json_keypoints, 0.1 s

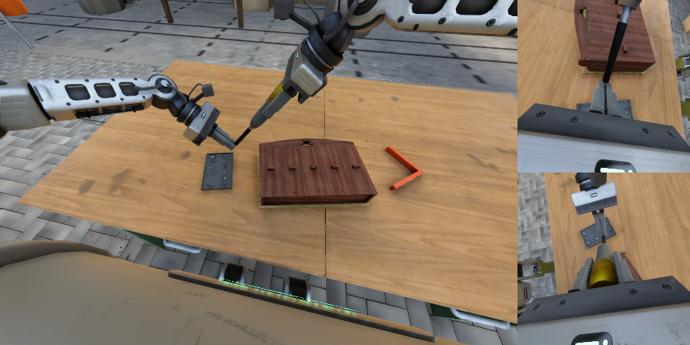R 448 55 1004, 1 57 -82, 100 0 0, 34. L 449 164 863, 0 -73 -68, -100 0 0, 2. Base. Head 11 55. Camera 111 14 1230, 57 11 -82, 20 -98 0
{"right": {"points": [447.9, -13.7, 1103.1, 421.3, 54.8, 1004.3, 475.7, 54.6, 1004.6]}, "left": {"points": [449.8, 252.3, 944.8, 438.6, 164.4, 863.2, 460.3, 164.3, 863.2]}, "base": [0.0, 0.0, 0.000], "head": [0.197, 0.956]}

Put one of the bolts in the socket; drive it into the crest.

{"right": {"points": [447.8, -9.9, 1098.3, 425.9, 58.8, 999.8, 470.5, 58.7, 999.9]}, "left": {"points": [449.9, 251.7, 946.0, 439.6, 163.3, 864.9, 459.6, 163.3, 864.9]}}
